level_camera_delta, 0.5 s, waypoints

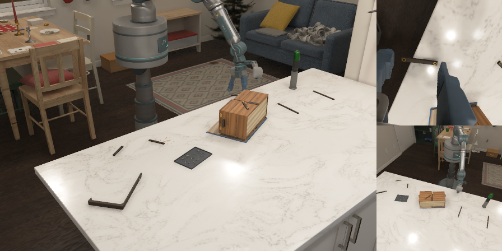R 309 880 2054, 16 98 -14, 76 -21 -61, 85. Base. Camera 1674, -1 47 88, 100 1 0

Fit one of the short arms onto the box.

R503509505496488495500
